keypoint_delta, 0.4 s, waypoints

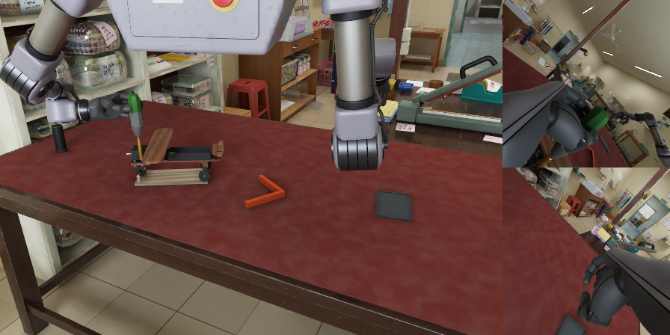R 316 390 1143, 0 100 0, 21 0 98, 5, tips 16 32 108, 22 60 110, 5 44 74, -11 40 66, -27 38 60. L -354 376 1223, 89 5 -46, -46 8 -88, 27, tips 16 -25 124, 22 -68 126, 5 -67 125, -12 -66 122, -31 -62 110. Base. Camera 1391, 0 43 90, 100 1 0

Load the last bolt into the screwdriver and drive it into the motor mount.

R500500500499499496501499504t500500500i500500500m500500500r500500500l500500500 L500505498507497513493499487t503468488i499519494m500510497r498503499l500501500 B500500500
